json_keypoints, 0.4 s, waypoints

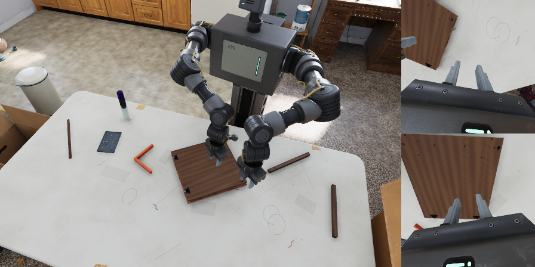R 517 70 157, 0 0 -100, 44 90 0, 36. L 609 252 257, 0 0 -100, 44 90 0, 36. Base. Camera 1160 338 1166, -57 -31 -76, -49 87 1
{"right": {"points": [517.6, 69.8, 276.6, 504.6, 44.9, 156.6, 529.5, 95.1, 156.6]}, "left": {"points": [608.9, 251.9, 376.9, 620.7, 276.8, 256.9, 596.3, 226.4, 257.0]}, "base": [0.0, 0.0, 0.000]}

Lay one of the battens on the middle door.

{"right": {"points": [519.8, 49.9, 277.4, 505.8, 25.4, 157.5, 532.6, 74.6, 157.4]}, "left": {"points": [617.6, 228.1, 377.1, 630.3, 252.5, 256.9, 604.2, 202.9, 257.2]}, "base": [0.0, 0.0, 0.140]}
